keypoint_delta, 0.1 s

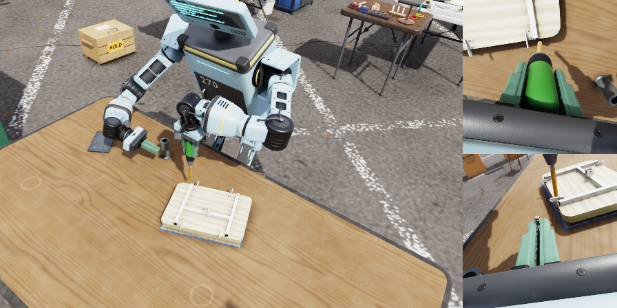R -241 963 1119, 92 23 -33, -34 0 -94, 3. L -93 882 1024, 1 100 1, -82 0 57, 33. Base. Camera 1094, 5 65 76, 100 -7 0

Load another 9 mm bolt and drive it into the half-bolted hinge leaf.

R500500500501501505498501496 L466473521507500493491500504 B500500500
